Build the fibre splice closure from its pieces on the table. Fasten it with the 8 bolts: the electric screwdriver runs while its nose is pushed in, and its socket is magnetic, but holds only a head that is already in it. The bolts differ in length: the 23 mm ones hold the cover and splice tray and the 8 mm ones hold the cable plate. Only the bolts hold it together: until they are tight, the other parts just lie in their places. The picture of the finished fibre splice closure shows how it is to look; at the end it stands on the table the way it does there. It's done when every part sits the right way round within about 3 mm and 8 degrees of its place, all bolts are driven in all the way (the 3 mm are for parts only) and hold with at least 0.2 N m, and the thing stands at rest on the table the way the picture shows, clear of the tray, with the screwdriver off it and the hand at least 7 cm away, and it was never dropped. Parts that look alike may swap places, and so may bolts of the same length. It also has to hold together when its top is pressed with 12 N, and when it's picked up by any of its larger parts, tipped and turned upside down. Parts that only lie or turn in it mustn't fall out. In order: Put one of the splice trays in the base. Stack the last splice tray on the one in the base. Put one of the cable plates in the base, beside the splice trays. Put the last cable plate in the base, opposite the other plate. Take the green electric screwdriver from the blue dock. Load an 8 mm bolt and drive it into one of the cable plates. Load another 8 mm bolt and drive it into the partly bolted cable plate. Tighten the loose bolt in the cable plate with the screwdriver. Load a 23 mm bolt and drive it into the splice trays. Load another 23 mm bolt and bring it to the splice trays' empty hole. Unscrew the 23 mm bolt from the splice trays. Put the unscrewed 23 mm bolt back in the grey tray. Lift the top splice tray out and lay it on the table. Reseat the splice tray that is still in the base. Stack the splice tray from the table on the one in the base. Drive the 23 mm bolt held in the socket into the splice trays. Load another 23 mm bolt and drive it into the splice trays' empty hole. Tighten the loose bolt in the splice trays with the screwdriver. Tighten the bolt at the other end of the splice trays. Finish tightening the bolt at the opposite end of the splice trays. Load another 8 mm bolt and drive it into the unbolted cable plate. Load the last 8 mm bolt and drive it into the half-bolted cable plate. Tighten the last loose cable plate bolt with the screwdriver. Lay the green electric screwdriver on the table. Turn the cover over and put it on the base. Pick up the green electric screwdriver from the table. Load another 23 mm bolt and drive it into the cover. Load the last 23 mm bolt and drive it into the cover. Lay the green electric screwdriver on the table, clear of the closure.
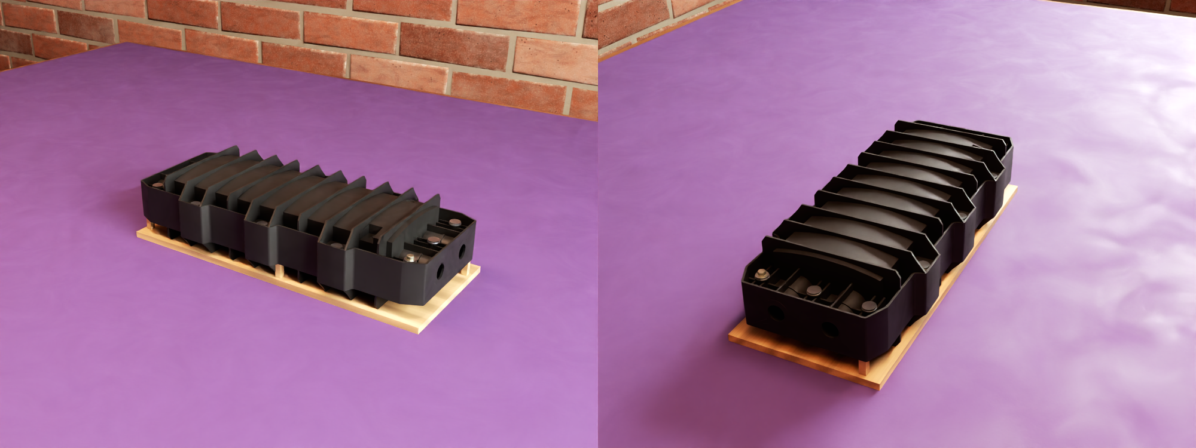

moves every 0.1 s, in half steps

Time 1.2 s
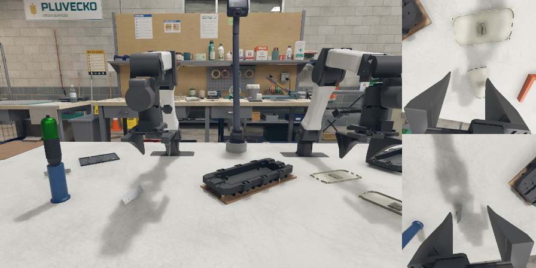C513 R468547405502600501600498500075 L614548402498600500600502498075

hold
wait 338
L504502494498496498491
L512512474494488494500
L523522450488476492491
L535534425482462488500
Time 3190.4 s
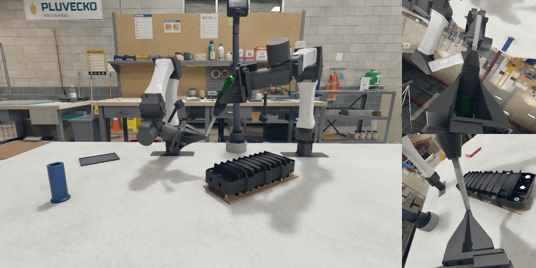C513 R506538436592538492484519403001 L516507420405517526480531407035

hold
hold
hold
hold
R502480496494500492506
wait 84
R502480496496502492514
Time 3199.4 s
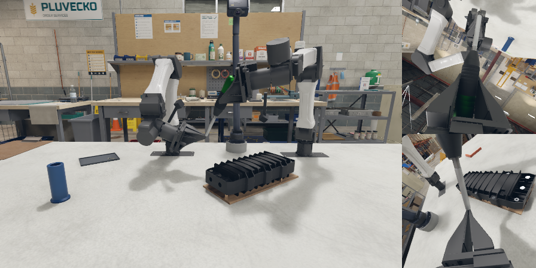C513 R506538436592538492484518403004 L516507420405517527480531407035

R502480496496502492508
L498476514
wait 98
R500488500498500496500 L498468512492506510500
R496498506498496502500 L500454508488506512500
R488504512500494506500 L500446506486506514500
R478506520500492506500
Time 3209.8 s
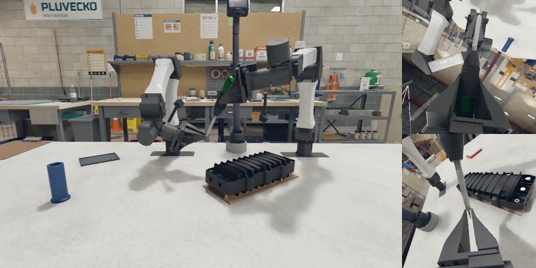C513 R506538436593537492485517403010 L516507421405517527480532407035

R468508519502492506500
R460508515504494506500 L500450504
R462506511 L508448504482502512500
R470504507502494506500 L524438502478500510500
R482510504498490512503 L546436503474496504500
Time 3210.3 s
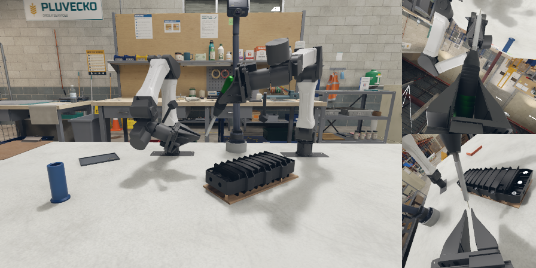C513 R500539437592539493484519403010 L516508420405518527480531407035

R496520502490478522503 L576440503472494497500
R508528496481462534497 L608438506468490491500
R520536490475446548500 L632434514464490489500
R532538487469432555497 L646442525462490485500
R538538481461424563500 L647460533464490481500
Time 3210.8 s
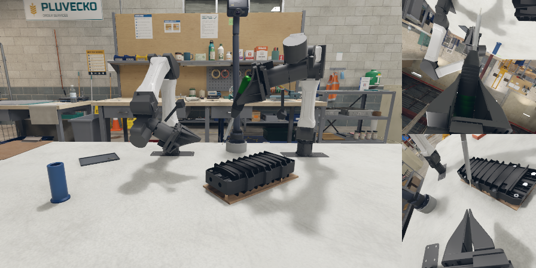C513 R502542436584553506502509400003 L533508419406530518489526404035

R545536471455420565500 L647478537466492477500
R551532461449420565500 L649494535468492473500
R559528449443422563500 L651510533469492471500
R569528441437426559500 L651516535471492469500
R581528431435434555500 L639518539471494471500
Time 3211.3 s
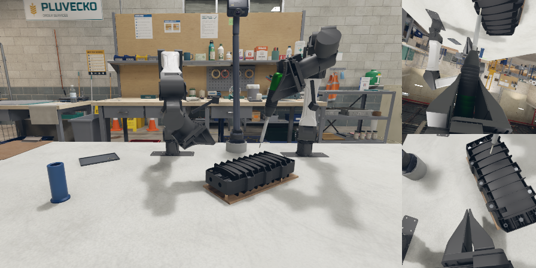C513 R515544431554581520549488414003 L559509421412547503502512401035

R597530424433442551500 L619514538472496477500
R612528418431452545500 L589510532472498485500
R627526418431458537500 L558508519472498493500
R635522426433462529500 L532508509474500500500
R639518439438468521500 L512506504478500504500
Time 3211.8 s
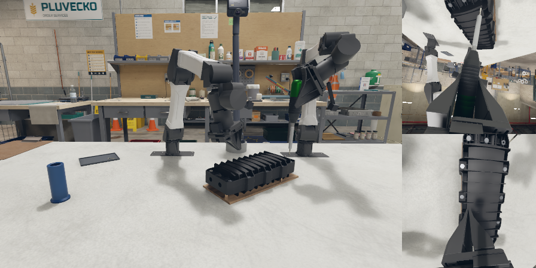C513 R538546422530595502579476444003 L576514425418557494509502400035

R629516456448474513500 L500500500
R609518472458482505500 L494492496480502508500
R580526483472488503500 L494484492
R546542493486494504500 L494478492482502508500
R522550496494498504500
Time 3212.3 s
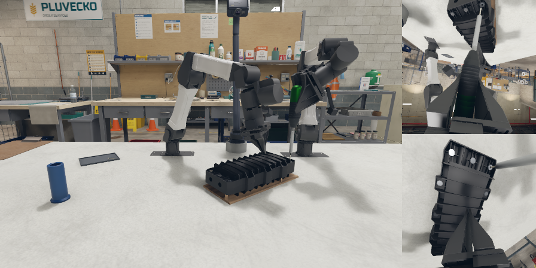C513 R556549421526595486588470463003 L577518427418557493509502400035

R510548494498502504500
R500548496
R498546498
R498540496
R498534496500504504500
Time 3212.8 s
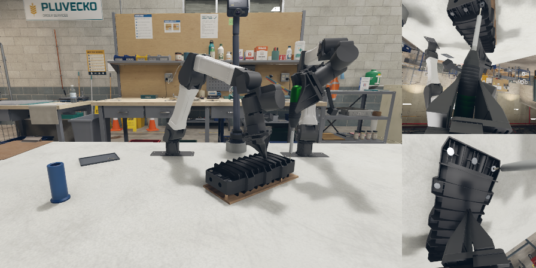C513 R557553421526595485589471464003 L577518427418557493509502400035

R498534496
hold
R496536498502504506500
R490542500504504508500
R486548502504504512500
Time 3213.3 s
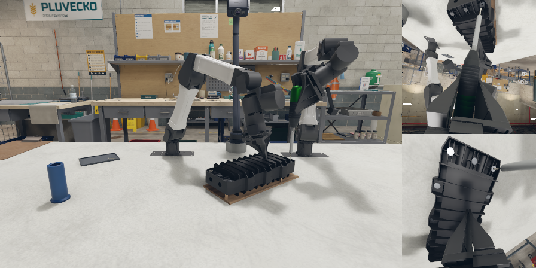C513 R557553421526596485589471464003 L577518427418557493509502400035

R482554504506504514500
R478558506506502516500
hold
hold
hold
